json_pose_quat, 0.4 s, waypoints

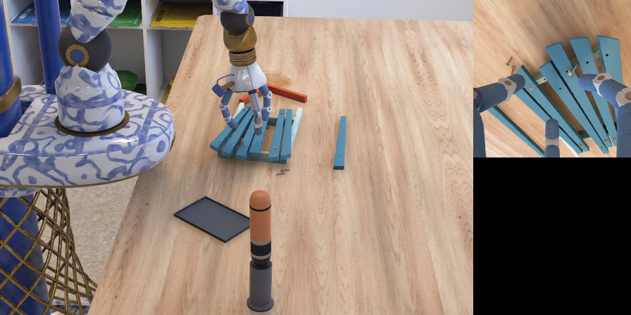R 399 120 100, 13 -2 -99, -37 93 -7, 70, tips 0 -43 146, 37 21 147, -37 22 146. Base. Camera 485 -1508 903, -6 87 -48, 100 7 0
{"arm": {"position": [0.399, 0.120, 0.100], "rotation": [0.064, -0.191, 0.979, -0.024], "gripper": 0.070, "thumb": [0.000, -0.043, 0.146], "index": [0.037, 0.021, 0.147], "middle": [-0.037, 0.022, 0.146]}, "base": [0.000, 0.000, 0.000]}

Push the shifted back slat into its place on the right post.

{"arm": {"position": [0.400, 0.120, 0.074], "rotation": [0.064, -0.189, 0.980, -0.024], "index": [0.038, 0.021, 0.147], "middle": [-0.037, 0.022, 0.147]}}
